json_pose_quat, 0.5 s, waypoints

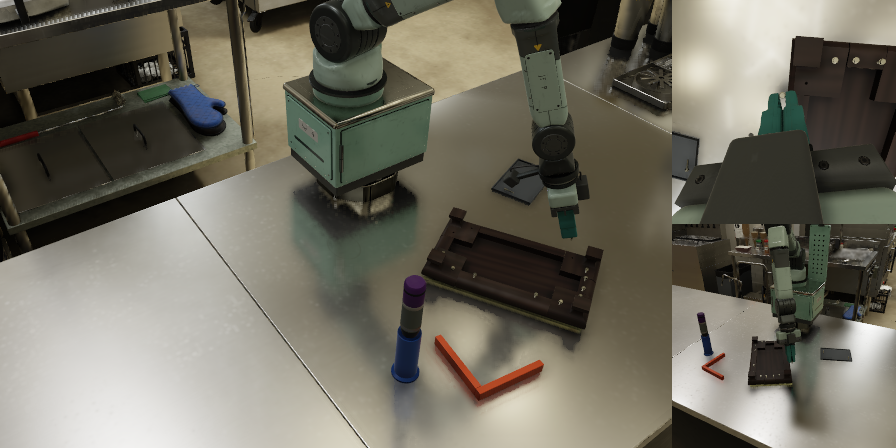R 460 178 80, 24 24 -94, 71 -71 0, 6. Camera 972 -709 882, -63 42 -65, 56 83 0
{"arm": {"position": [0.460, 0.178, 0.080], "rotation": [0.066, -0.911, -0.376, -0.158], "gripper": 0.006}}

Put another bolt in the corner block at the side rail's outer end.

{"arm": {"position": [0.479, 0.162, 0.069], "rotation": [0.062, -0.938, -0.256, -0.224], "gripper": 0.000}}
